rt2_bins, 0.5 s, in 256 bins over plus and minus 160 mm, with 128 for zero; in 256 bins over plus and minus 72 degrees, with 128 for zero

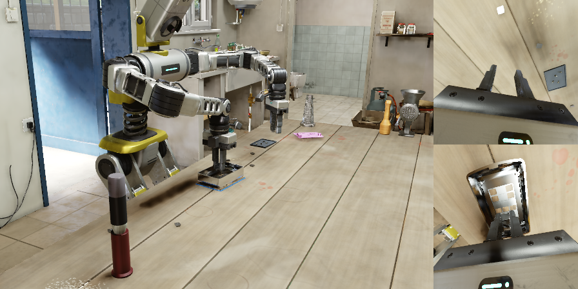R 341 -61 60, 0 0 -100, 99 -15 0, 17. L 431 259 132, 1 0 -100, -71 70 -1, 40. Base. Camera 967 -1302 553, -44 85 -29, 89 46 1

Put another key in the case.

0 128 127 108 124 124 128 240 128 128 128 128 128 128 163 128 128 128
